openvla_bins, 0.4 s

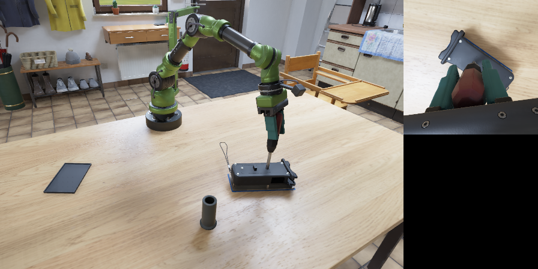R 224 -6 763, 20 92 33, -66 37 -65, 34. Camera 584, 3 -86 -52

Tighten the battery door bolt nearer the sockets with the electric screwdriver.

129 124 126 128 128 128 1
